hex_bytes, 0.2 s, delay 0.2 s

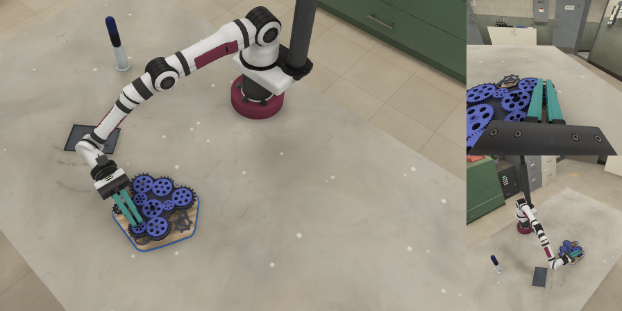R -243 962 465, 58 18 -79, -81 5 -58, 6. Camera 1024, 0 82 57, 100 0 0

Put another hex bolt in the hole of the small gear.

800800800800800800FFC
